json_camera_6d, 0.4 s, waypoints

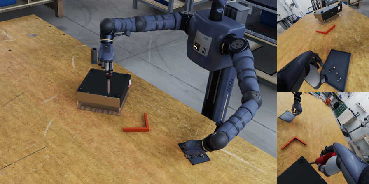R -147 -106 1752, -7 79 61, 5 62 -78, 22, tips 15 29 124, 23 65 125, 6 66 124, -10 43 56, -22 41 51. L 254 292 1630, 7 66 75, 93 23 -28, 2, tips 17 -34 107, 18 -60 108, 7 -44 74, -10 -41 66, -21 -39 59. Base. Camera 1152, 6 -83 -55
{"right": {"position": [-0.147, -0.106, 1.752], "rotation": [0.996, 0.030, 0.081, 0.046, 0.618, -0.785], "gripper": 0.022, "thumb": [0.015, 0.029, 0.124], "index": [0.023, 0.065, 0.125], "middle": [0.006, 0.066, 0.124], "ring": [-0.010, 0.043, 0.056], "little": [-0.022, 0.041, 0.051]}, "left": {"position": [0.254, 0.292, 1.630], "rotation": [0.360, -0.717, 0.597, 0.931, 0.230, -0.285], "gripper": 0.002, "thumb": [0.017, -0.034, 0.107], "index": [0.018, -0.060, 0.108], "middle": [0.007, -0.044, 0.074], "ring": [-0.010, -0.041, 0.066], "little": [-0.021, -0.039, 0.059]}, "base": [0.000, 0.000, 0.000]}

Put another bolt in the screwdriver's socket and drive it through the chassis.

{"right": {"position": [-0.146, -0.108, 1.752], "rotation": [0.996, 0.030, 0.081, 0.046, 0.618, -0.785], "gripper": 0.007, "thumb": [0.016, 0.046, 0.118], "index": [0.022, 0.056, 0.122], "middle": [0.006, 0.060, 0.121], "ring": [-0.011, 0.044, 0.055], "little": [-0.021, 0.041, 0.051]}, "left": {"position": [0.260, 0.298, 1.624], "rotation": [0.403, -0.696, 0.594, 0.914, 0.272, -0.301], "gripper": 0.002, "thumb": [0.017, -0.034, 0.107], "index": [0.018, -0.059, 0.108], "middle": [0.007, -0.044, 0.074], "ring": [-0.010, -0.041, 0.066], "little": [-0.021, -0.039, 0.059]}, "base": [0.000, 0.000, 0.000]}
